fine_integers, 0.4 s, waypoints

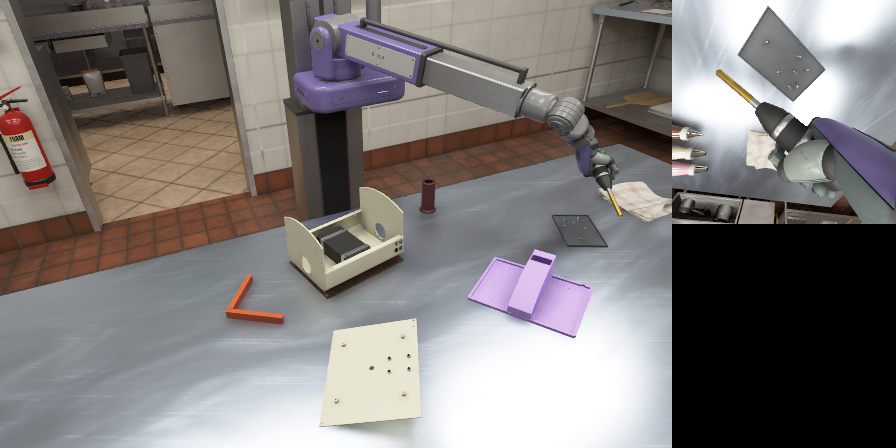R 754 502 146, 36 90 -24, -29 -13 -95, 0, tips 36 65 102, 19 32 76, 5 29 74, -8 26 68, -19 29 64. Base. Camera 1534 -532 711, -80 26 -53, 35 94 -6
75403,50218,14598,-17291,5350,-1102,0,3566,6534,10203,1921,3205,7607,490,2881,7408,-828,2603,6842,-1920,2865,6446,0,0,0

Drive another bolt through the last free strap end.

74513,49421,16719,-16589,7176,423,0,3297,7534,9570,1933,3101,5208,590,2881,7208,-928,2808,5246,-1521,2967,6227,2,25,0
